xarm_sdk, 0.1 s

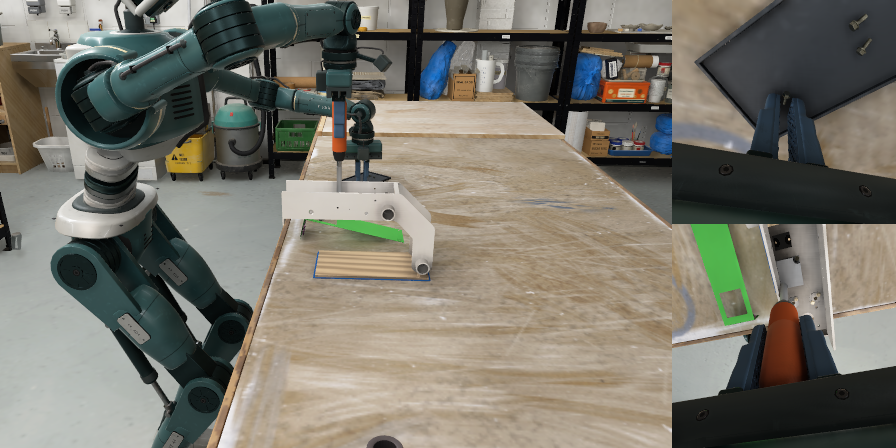R 454 -99 292, 0 3 -100, 0 -100 -3, 29. L 506 401 15, 0 0 -100, 100 9 0, 9. Base. Camera 487 -1218 560, -3 92 -39, 100 4 0
right.set_servo_cartesian([454.0, -98.7, 291.6, -178.5, 0.1, -0.1])
right.set_gripper_position(224)
left.set_servo_cartesian([506.0, 401.1, 15.0, 180.0, 0.1, 95.0])
left.set_gripper_position(72)
base.move(0.0, 0.0, 0.0)

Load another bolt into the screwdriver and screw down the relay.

right.set_servo_cartesian([453.6, -104.2, 323.3, -178.6, -0.1, -0.2])
right.set_gripper_position(3)
left.set_servo_cartesian([504.9, 400.1, 14.5, 180.0, 0.1, 95.0])
left.set_gripper_position(15)
base.move(0.0, -0.1, 0.0)
